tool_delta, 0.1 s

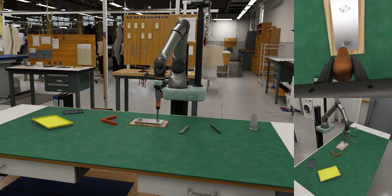R 77 360 1792, -3 100 1, 24 0 97, 34. Base. Camera 532, 0 20 98, 100 -1 0

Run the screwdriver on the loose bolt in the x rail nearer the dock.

R490498501498507500466
